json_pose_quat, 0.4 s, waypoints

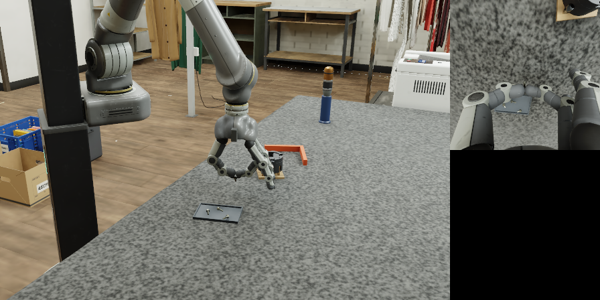R 293 -417 822, 0 -1 -100, 86 -51 0, 0, tips 0 -13 158, 30 95 177, 0 10 160, -30 95 176. Base. Camera -204 -1452 1339, 38 85 -36, 91 -41 0
{"arm": {"position": [0.293, -0.417, 0.822], "rotation": [0.003, 0.869, 0.494, -0.003], "gripper": 0.000, "thumb": [0.000, -0.013, 0.158], "index": [0.030, 0.095, 0.177], "middle": [0.000, 0.010, 0.160], "ring": [-0.030, 0.095, 0.176]}, "base": [0.000, 0.000, 0.000]}

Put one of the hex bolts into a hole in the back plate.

{"arm": {"position": [0.344, -0.369, 0.836], "rotation": [-0.002, 0.975, 0.221, 0.012], "thumb": [0.000, -0.009, 0.156], "middle": [0.000, 0.004, 0.157]}}
